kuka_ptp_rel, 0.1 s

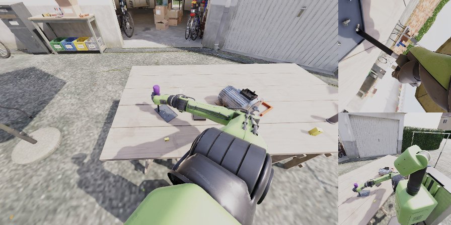R joints -15 59 104 -4 -34, 547 -426 119, 87 -47 -12, 46 88 -12, 0, tips 18 61 118, 15 66 125, 6 41 75, -10 36 68. Torso joints 615. Base. Head -48 50. Camera 101 -57 606, 43 -48 -76, -74 -67 0

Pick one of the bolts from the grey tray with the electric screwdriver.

PTP_REL {A1 -0.40, A2 1.85, A3 0.44, A4 1.03, A5 1.47}
